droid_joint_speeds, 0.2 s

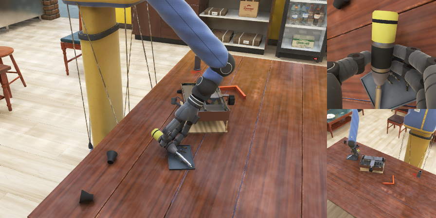R joints 78 53 -127 78 -76 -5 49, 541 -685 55, -44 -35 -83, 21 86 -47, 31, tips 0 -27 176, 15 27 178, -15 26 178. Torso joints 923. Base. Camera 870 -1639 757, -30 82 -48, 94 35 1

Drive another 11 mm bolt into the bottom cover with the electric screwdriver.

[0.05, 0.30, 0.09, 0.11, 0.30, 0.19, -0.31, 0.89, 0.000, 0.000, 0.000, 0.000, 0.000, 0.000, 0.000, 0.000, 0.000, 0.002, 0.000, 0.000, 0.00]
